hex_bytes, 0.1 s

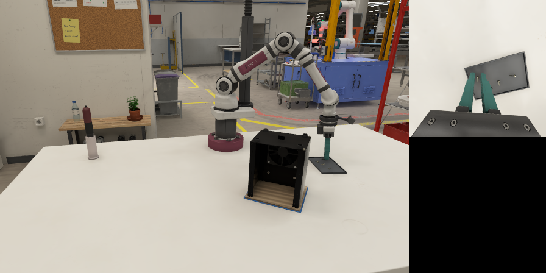R 507 473 1070, 9 100 0, -33 3 -94, 13. Camera 497, 0 34 94, 100 1 0

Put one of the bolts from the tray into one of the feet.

800800814800800800D64
